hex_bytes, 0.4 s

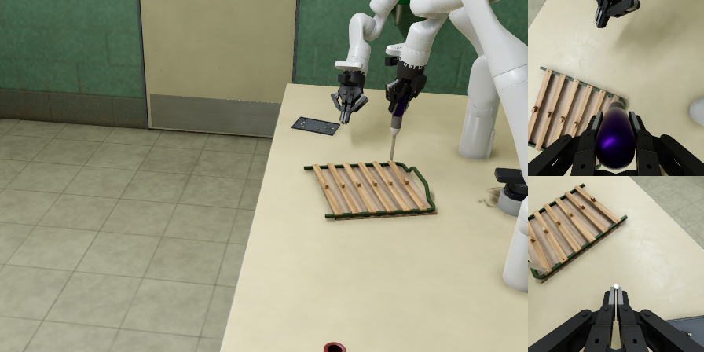R 282 786 1842, -21 78 -59, -86 14 49, 2. L 411 677 1682, -11 98 17, 86 0 50, 36. Camera 884, 1 48 88, 100 -3 0

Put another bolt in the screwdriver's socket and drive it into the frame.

8E66638759529F357DFFF800800800800800800FFF
